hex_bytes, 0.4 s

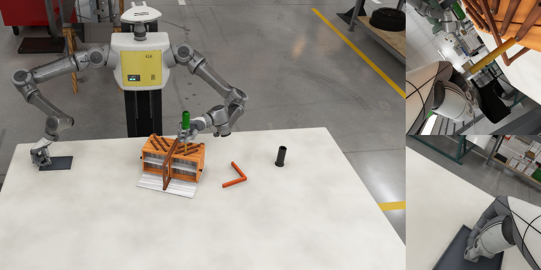R -718 1326 1457, 14 97 -18, -96 9 -25, 0, tips 19 45 123, 19 56 124, 7 47 75, -11 44 67. L -40 1055 1336, -30 9 -95, 94 -10 -31, 0, tips 23 -65 115, 22 -42 71, 6 -40 72, -10 -39 64. Base. Camera 1333, 3 60 80, 100 -5 0

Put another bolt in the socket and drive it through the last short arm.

800800800800800800FFF8008008008008008008008008008008008008357F581A800800800FFF800800800800800800800800800800800800800800800
